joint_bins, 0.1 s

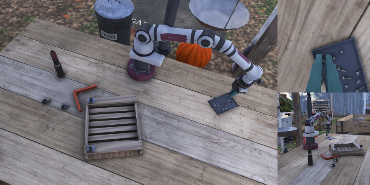R joints -87 68 49 -14 78 131, -2 542 34, -13 -4 -99, 93 34 -14, 6. Camera 806 200 986, -54 -13 -83, -33 94 7

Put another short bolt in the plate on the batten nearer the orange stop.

130 125 133 129 129 119 0
